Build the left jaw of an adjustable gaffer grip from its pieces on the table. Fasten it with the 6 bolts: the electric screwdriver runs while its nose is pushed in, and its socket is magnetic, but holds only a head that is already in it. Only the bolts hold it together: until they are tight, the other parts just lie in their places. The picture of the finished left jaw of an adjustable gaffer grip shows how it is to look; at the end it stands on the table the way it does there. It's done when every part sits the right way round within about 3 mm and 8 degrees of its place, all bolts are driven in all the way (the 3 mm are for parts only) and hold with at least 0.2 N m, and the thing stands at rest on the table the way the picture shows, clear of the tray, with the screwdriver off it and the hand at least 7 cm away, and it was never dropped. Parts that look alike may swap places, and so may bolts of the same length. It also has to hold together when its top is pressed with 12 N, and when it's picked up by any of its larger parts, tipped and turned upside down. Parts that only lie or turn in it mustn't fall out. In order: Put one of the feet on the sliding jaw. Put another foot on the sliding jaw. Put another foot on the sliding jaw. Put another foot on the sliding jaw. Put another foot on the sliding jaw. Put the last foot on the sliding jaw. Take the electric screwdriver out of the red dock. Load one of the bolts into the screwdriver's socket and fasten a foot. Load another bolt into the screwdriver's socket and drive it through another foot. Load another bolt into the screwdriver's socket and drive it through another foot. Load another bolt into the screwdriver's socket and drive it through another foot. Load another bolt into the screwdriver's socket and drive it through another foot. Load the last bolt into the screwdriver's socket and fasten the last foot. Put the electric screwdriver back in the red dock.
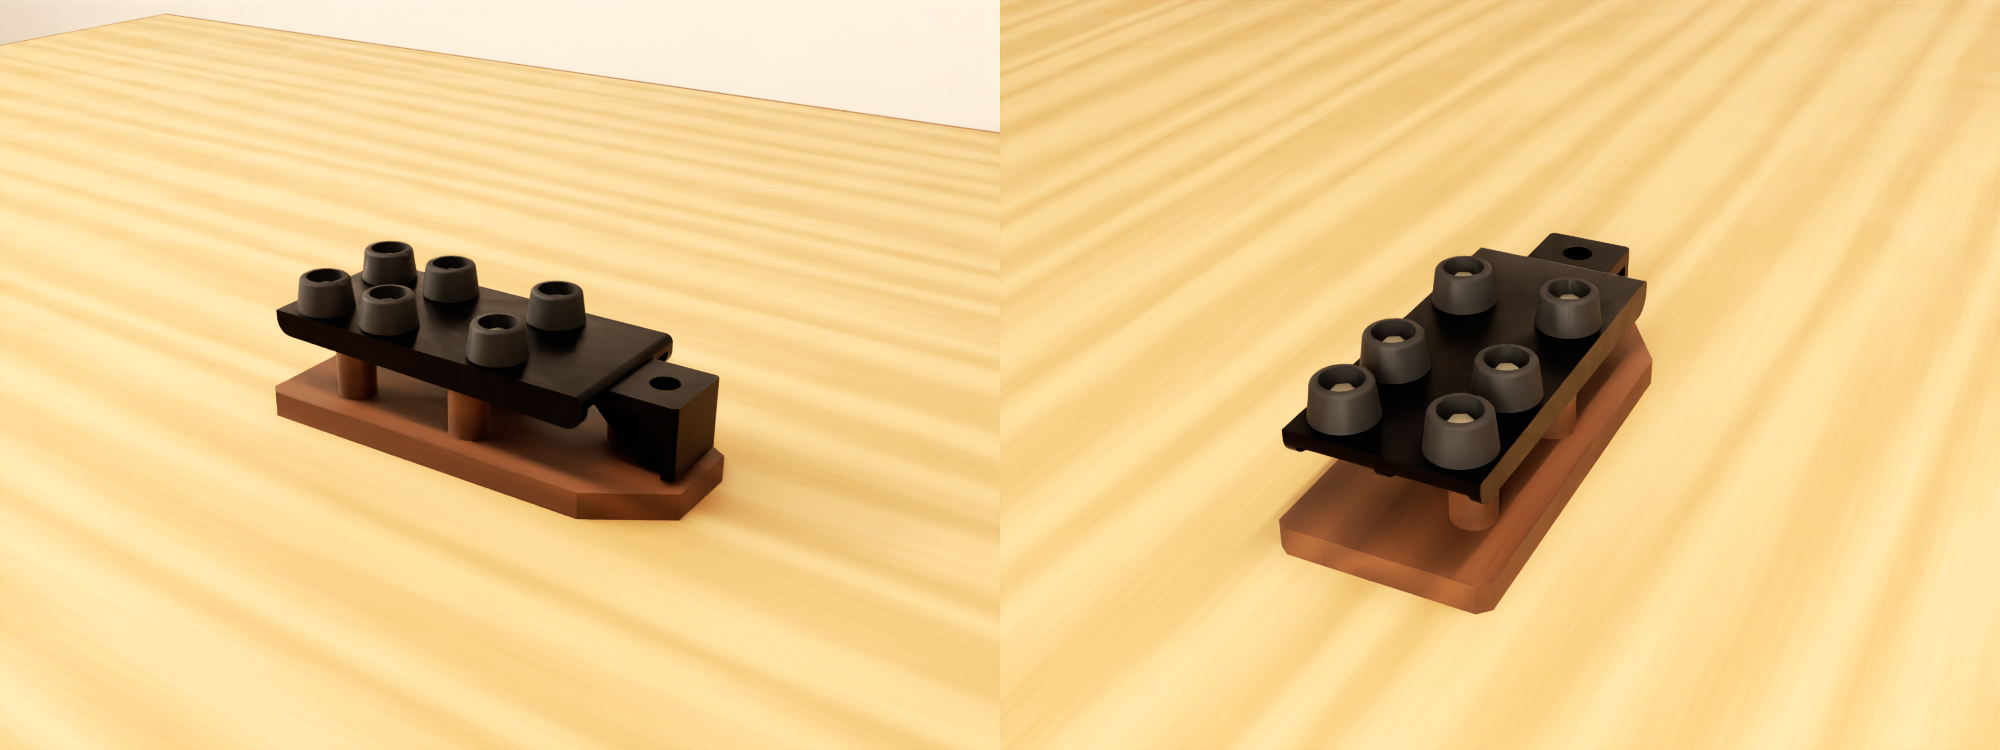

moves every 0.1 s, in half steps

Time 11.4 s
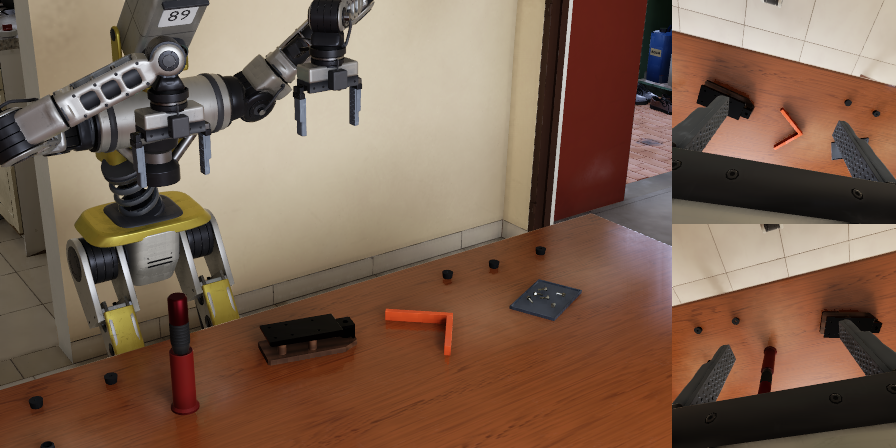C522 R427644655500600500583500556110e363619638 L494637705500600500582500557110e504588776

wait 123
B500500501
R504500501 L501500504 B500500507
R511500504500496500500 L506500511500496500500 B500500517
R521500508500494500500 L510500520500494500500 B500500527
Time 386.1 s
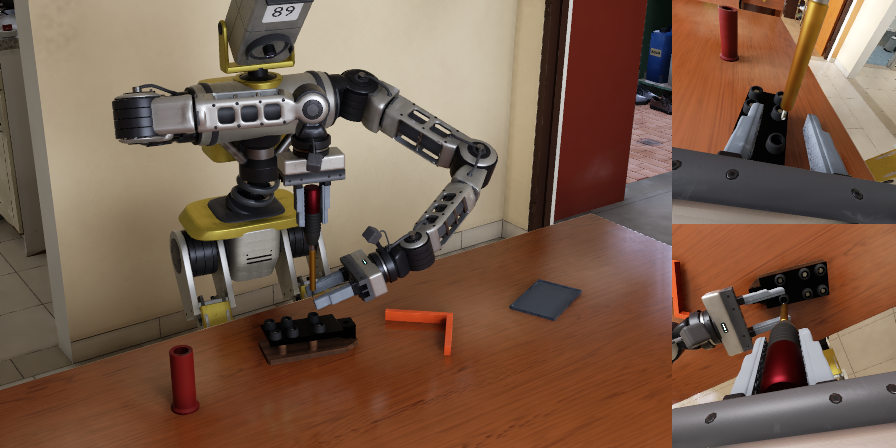C522 R487665653500600500406500467032e415614646 L486703654411533469467500594043e569662731

R500540500 L500524500509500473500
R500530500 L500516500505500483500
R500518500 L500510500504500491500
hold
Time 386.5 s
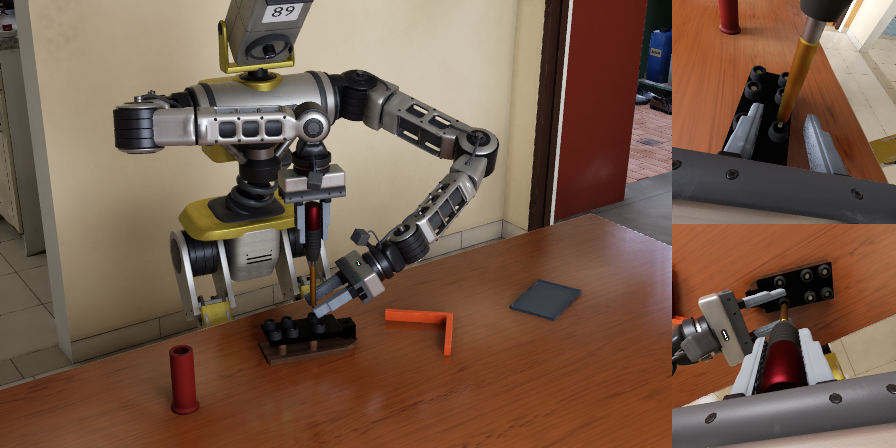C522 R487673653500600500406500467032e416617645 L486707654416546471467500594043e569656726

R500500502 L502500500500500498500
hold
L500500500
hold
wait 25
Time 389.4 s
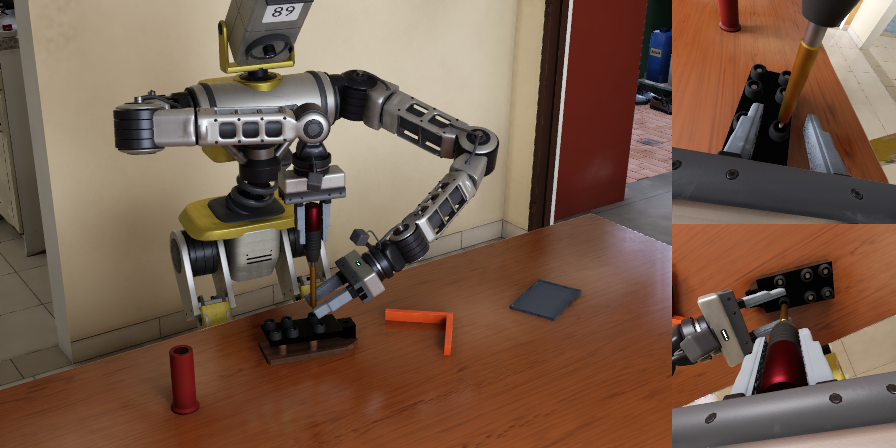C522 R487673653500600500406500467032e416617645 L486707654417547471467500594043e569655726

R500502500
R500508500
R500510502
R500508502
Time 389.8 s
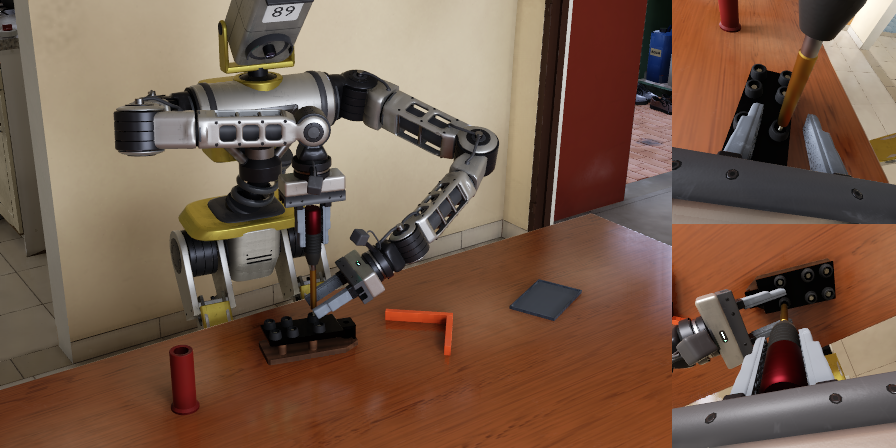C522 R487675654500600500406500467032e416618645 L486707654417547471467500594043e569655726

R500506500
R498504498
R498504498
hold
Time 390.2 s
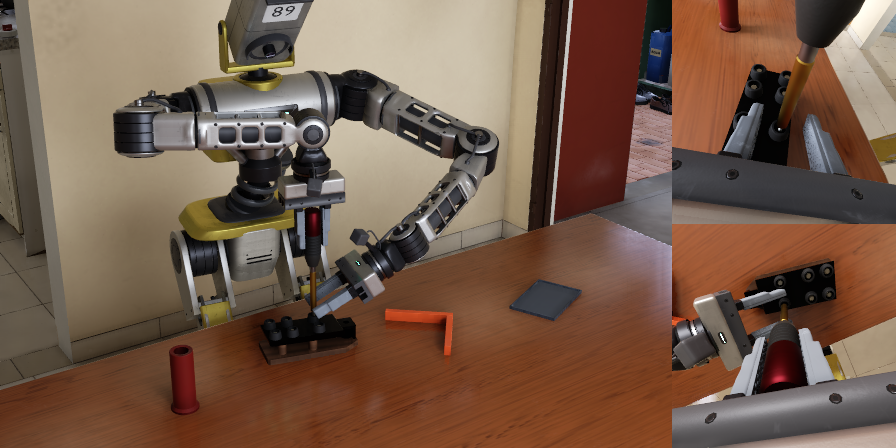C522 R487675653500600501406501467032e415619645 L486707654417547471467500594043e569655726

R500504500
hold
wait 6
R500500500
R500496500
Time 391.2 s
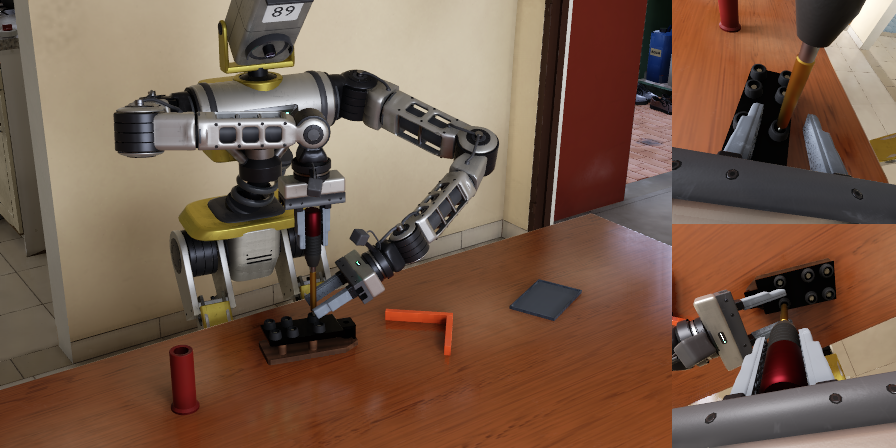C522 R487675653500600501406500467032e416619645 L486707654417547471467500594043e569655726

R498492500
hold
hold
R500500498
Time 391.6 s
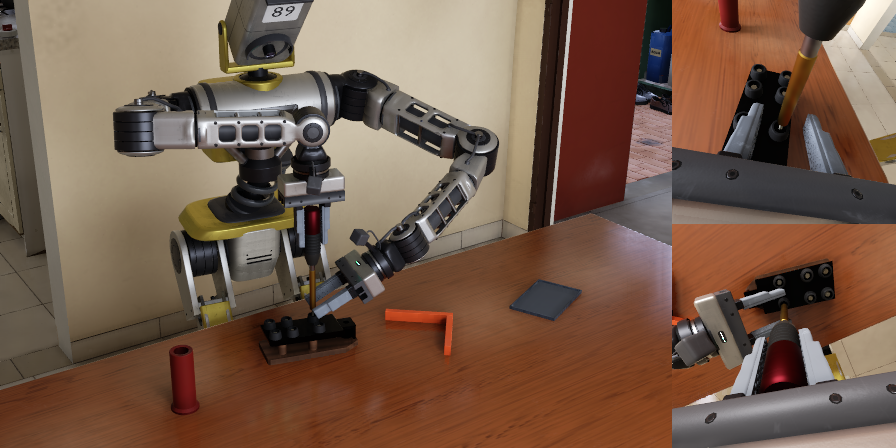C522 R487674653500600500406500467032e415618645 L486707654417547471467500594043e569655726

R500502500
R500504500
R500504500
R500504500
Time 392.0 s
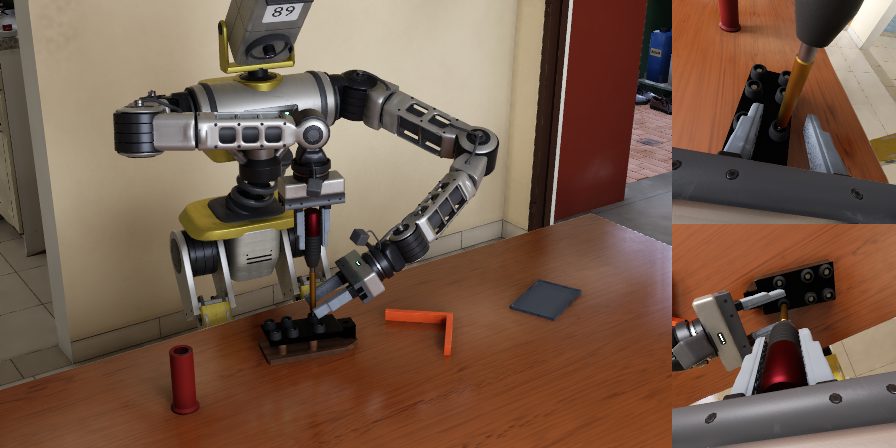C522 R487676653500600500406500467032e415619645 L486707654417547471467500594043e569655726

R500502500
hold
hold
hold
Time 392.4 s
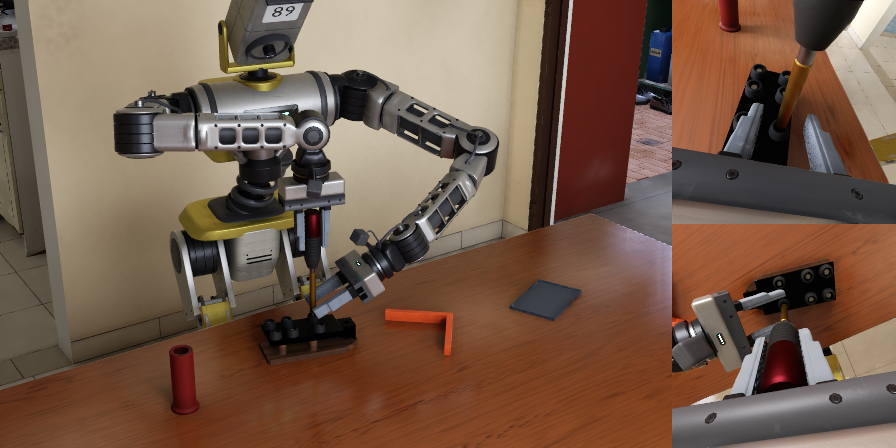C522 R487676653500600500406500467032e415619645 L486707654417547471467500594043e569655726

hold
hold
hold
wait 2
R500500500
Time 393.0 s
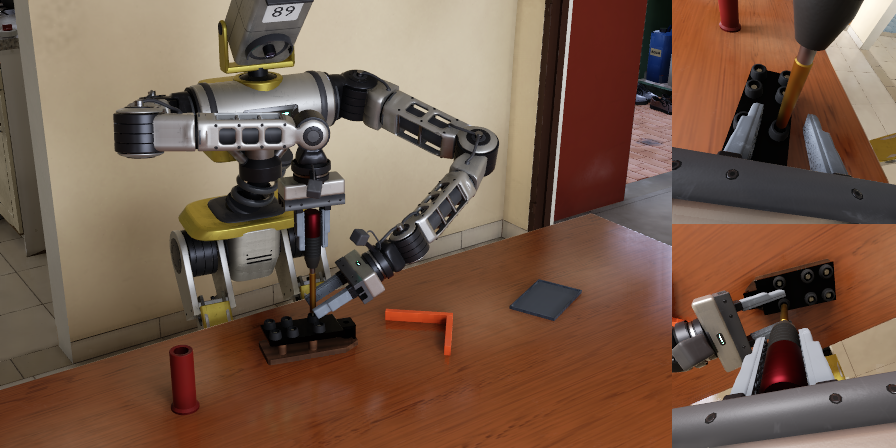C522 R487676653500600500406500467032e415619645 L486707654417547471467500594043e569655726

R500504500
R500506500
R500504500
R500502500
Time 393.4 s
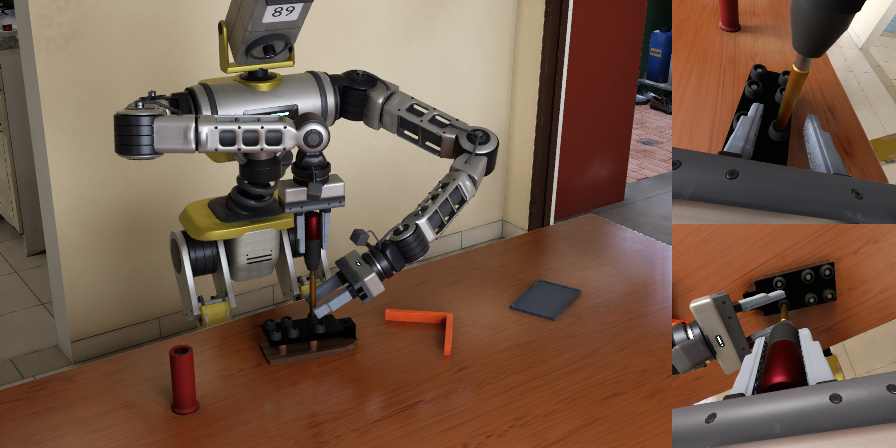C522 R487677653500600500406500467032e415620645 L486707654417547471467500594043e569655726

R500502500
hold
R500500500
hold
hold
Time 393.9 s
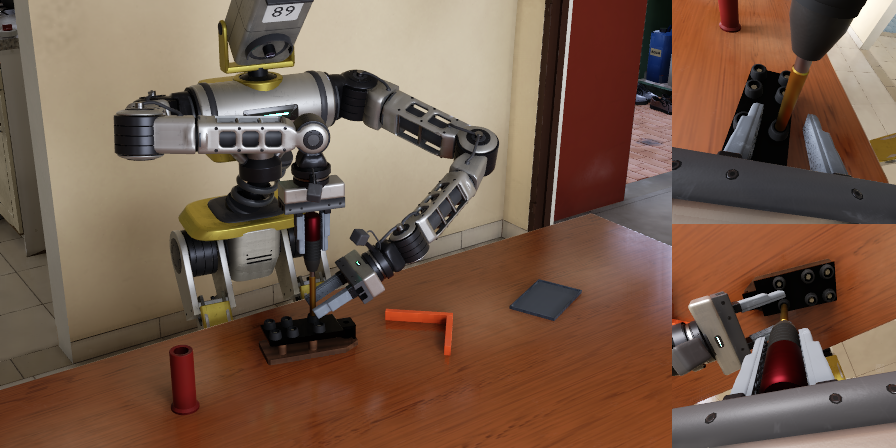C522 R487677653500600500406500467032e415620645 L486707654417547471467500594043e569655726

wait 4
R500500500
R500502500
R500506500
R500510500
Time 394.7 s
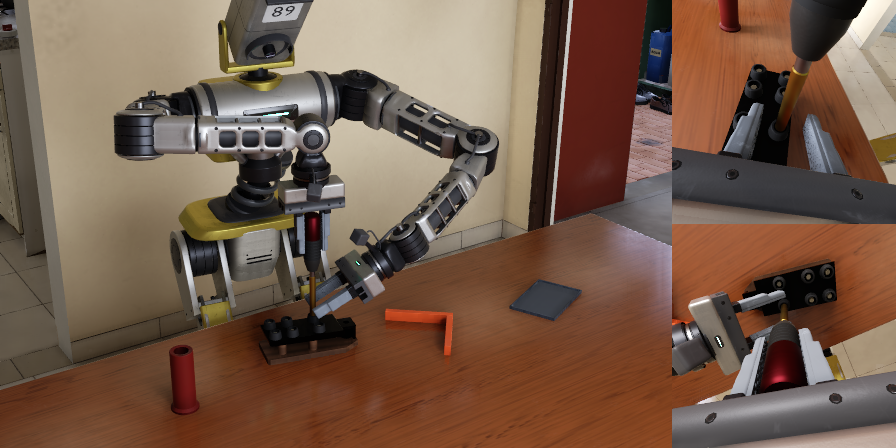C522 R487678653500600500406500467032e415620645 L486707654417547471467500594043e569655726

R500514500
hold
hold
hold
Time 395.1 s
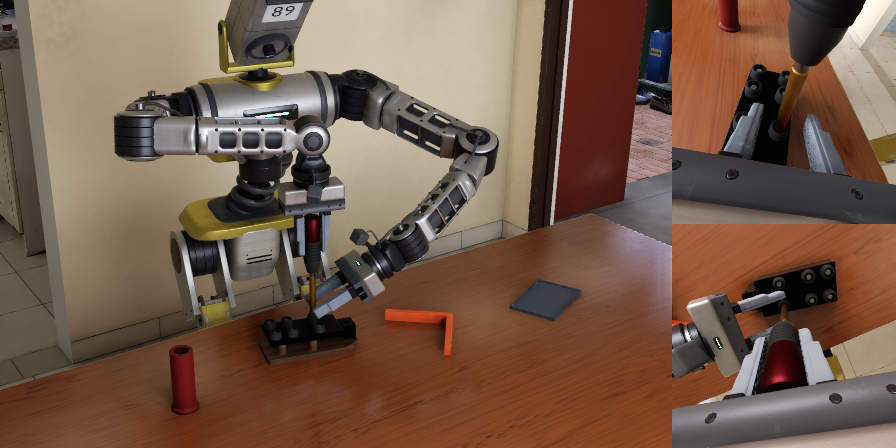C522 R487678653500600500406500467032e416620645 L486707654417547471467500594043e569655726

R500510500
hold
hold
R500510500
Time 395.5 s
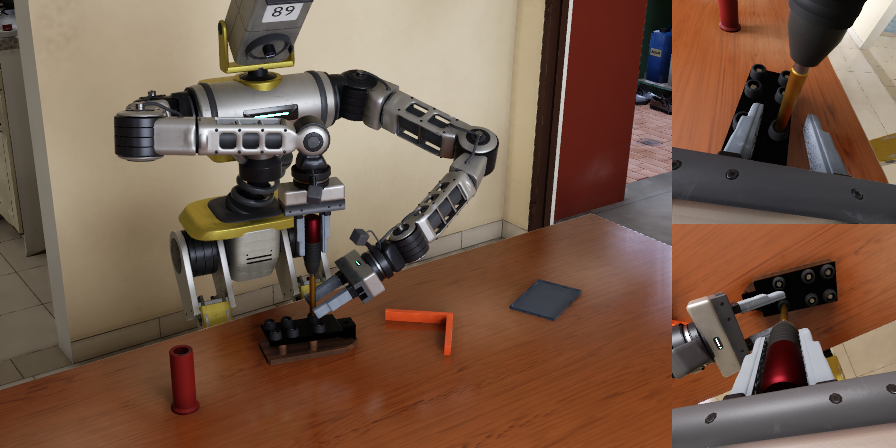C522 R487679653500600500406500467032e416620645 L486707654417547471467500594043e569655726

hold
R500510500
R500512498
hold
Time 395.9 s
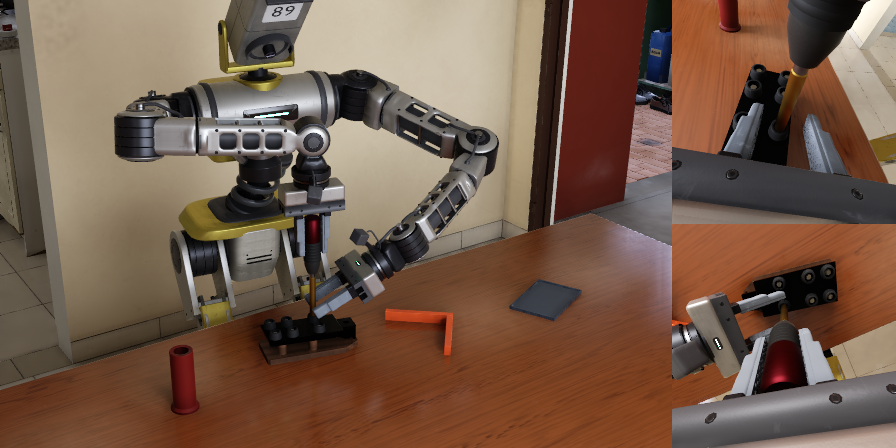C522 R487679653500600500406500467032e416621645 L486707654417547471467500594043e569655726

hold
R500510500
hold
R500510500
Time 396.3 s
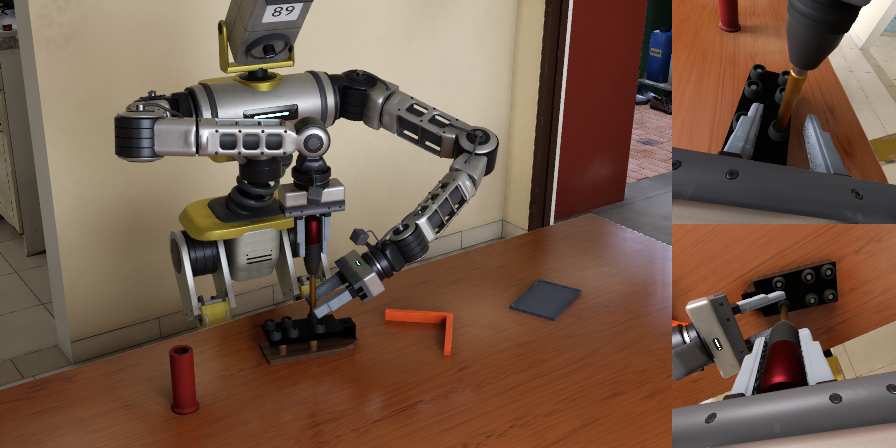C522 R487679653500600500406500467032e416621644 L486707654417547471467500594043e569655726

hold
R500512500
hold
hold
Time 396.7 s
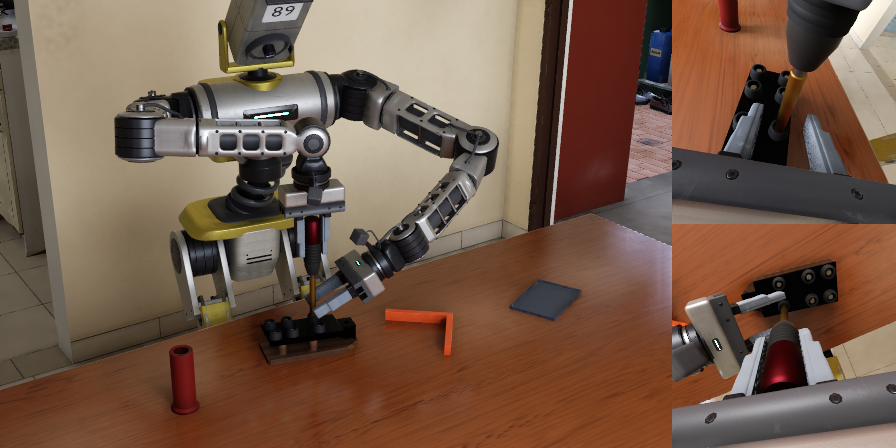C522 R487679653500600500406500467032e416621644 L486707654417547471467500594043e569655726

L500500498500500500471
R500512500
L498498500
hold
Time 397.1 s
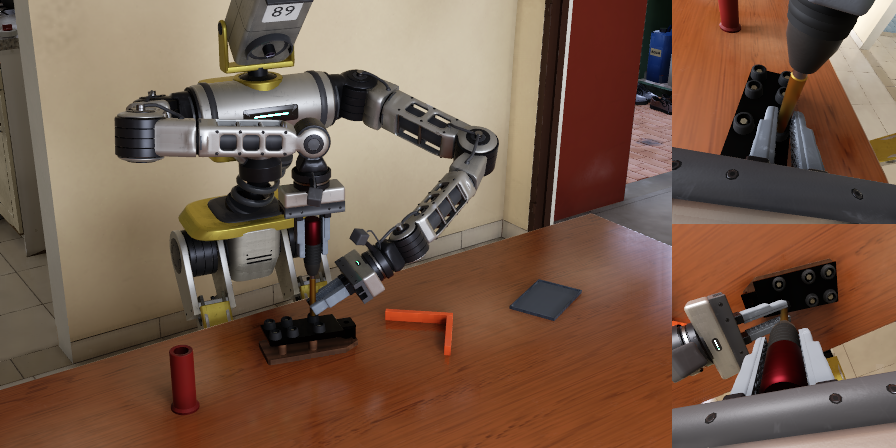C522 R487680653500600500406500467032e416621644 L486707654417547471467500594014e569655726

hold
L502502500
R498510500 L502504498
L502506498
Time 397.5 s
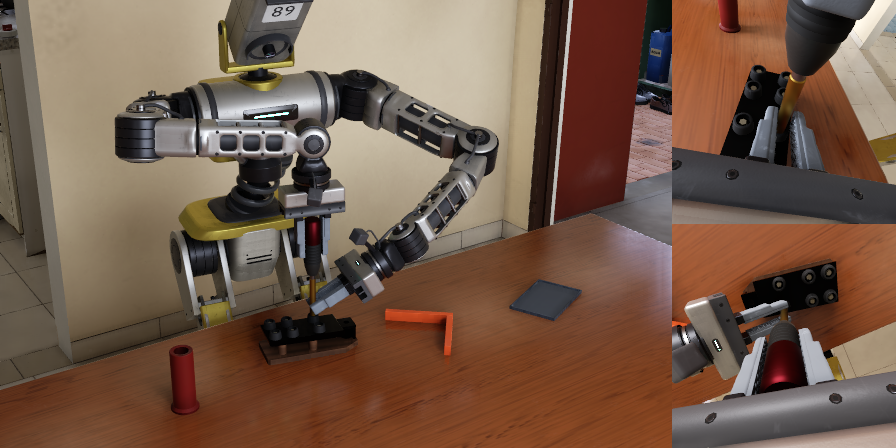C522 R487680653500600500406500467032e416621644 L486707654417547471467500594014e569655726

L498506500
R500510500 L498506500
L500506500
L500504500
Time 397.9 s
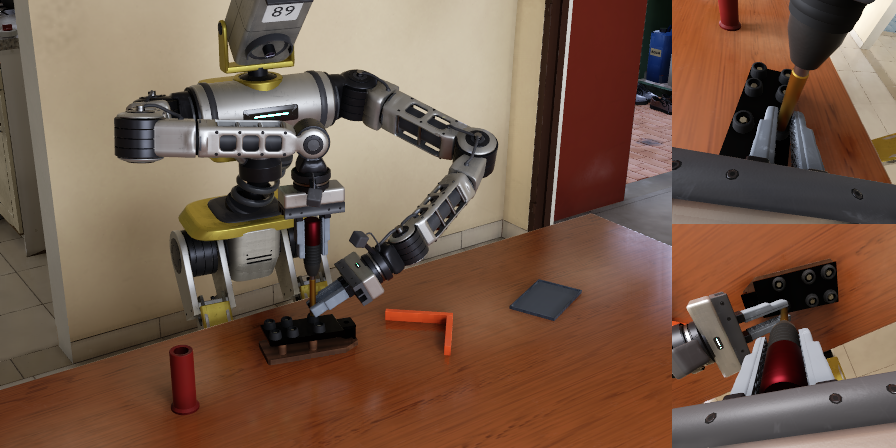C522 R487680653500600500406500467032e416621644 L486708654417547471467500594014e568656726

hold
L500502500
hold
hold
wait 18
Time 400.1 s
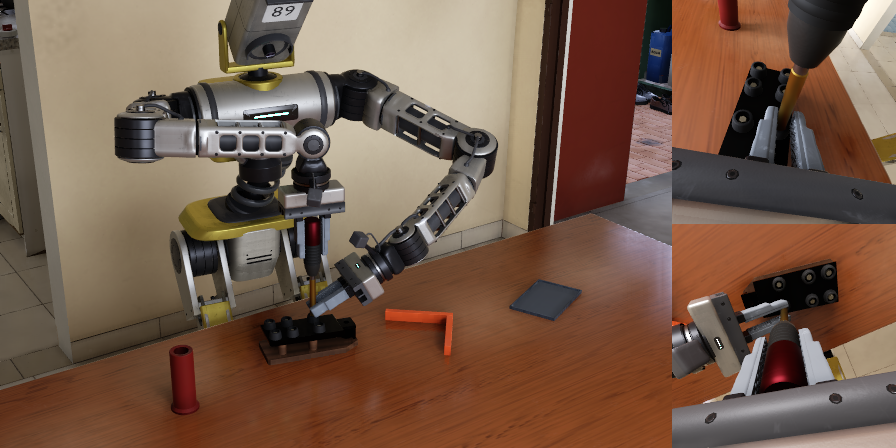C522 R487680653500600500406500467032e416621644 L486708654417547471467500594015e568656726

hold
hold
hold
hold
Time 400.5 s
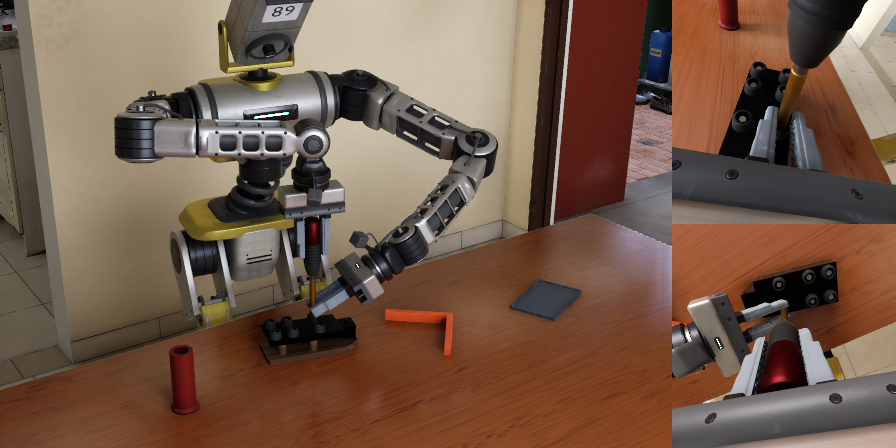C522 R487680653500600500406500467032e416621644 L486708654417547471467500594015e568656726

hold
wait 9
R500502500
R500494500
R500484502
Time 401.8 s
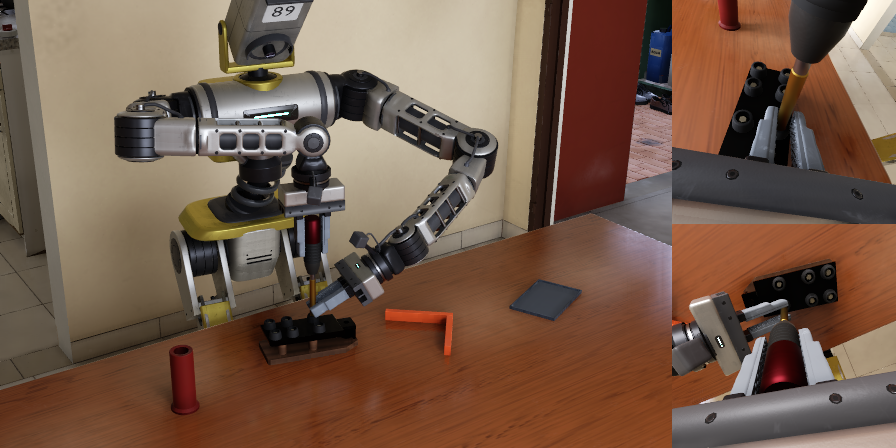C522 R487679653500600500406500467032e416621645 L486708654417547471467500594015e568656726

R500476502
R500462502
R498458500
R498456498 L508492502
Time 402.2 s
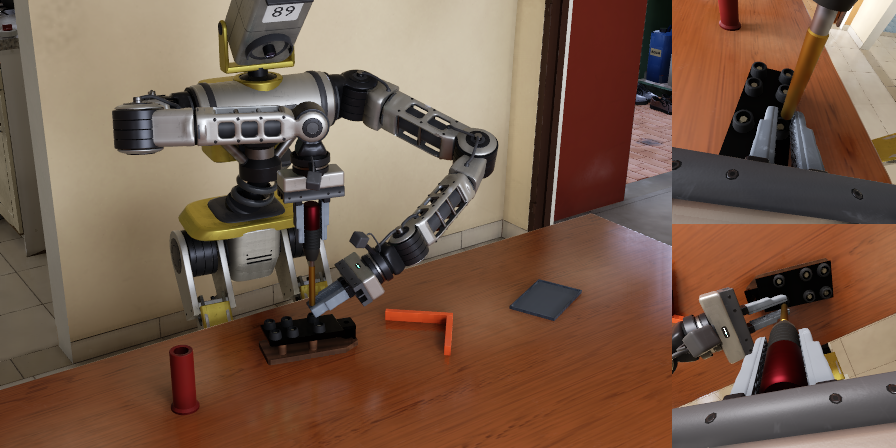C522 R487671653500600500406500467032e415618645 L486708654417547471467500594014e568656726

R500458498 L517480505e511478506
R496452497 L531472510
R491444492 L542472514
R475454473500490500500 L549474520
